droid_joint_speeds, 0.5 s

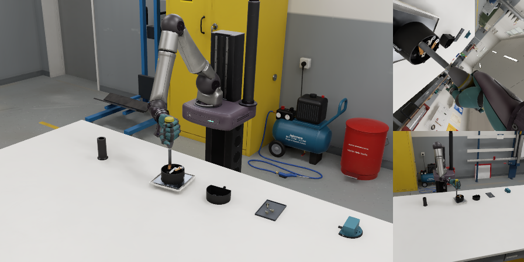R joints 14 36 11 122 -68 -66 -76, 554 144 201, 94 33 -8, -34 93 -16, 0, tips 36 62 104, 19 34 73, 5 34 74, -9 28 69, -20 28 69. Torso joints 632. Base. Camera 1723 1160 880, -74 -55 -38, -60 80 1

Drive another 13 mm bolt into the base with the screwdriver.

[-0.06, -0.08, -0.07, 0.01, 0.00, -0.01, 0.08, 1.00, 0.000, 0.000, 0.000, 0.000, 0.000, 0.000, 0.000, 0.000, 0.000, 0.000, 0.000, 0.000, 0.000, 0.000, 0.000, 0.000, 0.000, 0.000, 0.000]
